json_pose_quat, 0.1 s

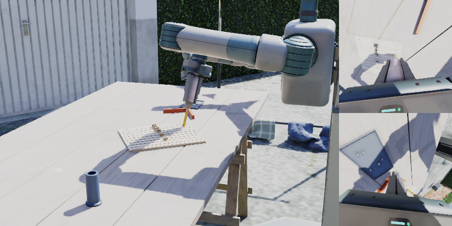R 590 -310 61, -29 55 -78, -76 36 54, 2. L 525 -29 122, 13 33 -94, -60 -72 -34, 35. Base. Camera -41 1696 618, 34 -89 -29, -94 -35 -2
{"right": {"position": [0.590, -0.310, 0.061], "rotation": [0.006, -0.459, 0.825, 0.331], "gripper": 0.002}, "left": {"position": [0.525, -0.029, 0.122], "rotation": [0.179, -0.929, 0.325, -0.010], "gripper": 0.035}, "base": [0.000, 0.000, 0.000]}

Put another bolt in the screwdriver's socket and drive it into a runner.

{"right": {"position": [0.569, -0.280, 0.063], "rotation": [-0.120, -0.226, 0.896, 0.362], "gripper": 0.000}, "left": {"position": [0.520, -0.042, 0.120], "rotation": [0.235, -0.917, 0.321, -0.014], "gripper": 0.000}}
